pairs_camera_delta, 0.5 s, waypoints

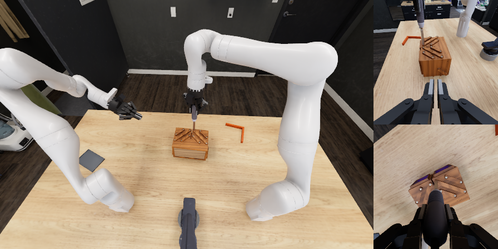R 39 -74 716, -1 64 77, 84 42 -35, 29. L -267 -46 768, 86 46 23, -23 75 -62, 5. Camera 1581, 0 -64 -77

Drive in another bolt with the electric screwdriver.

R: position x=+1 y=+4 z=+3 rotation rx=+0.3 ry=-0.1 rz=-0.2 grip=-9 | L: position x=+0 y=+0 z=+0 rotation rx=-0.5 ry=+0.0 rz=-0.3 grip=+3
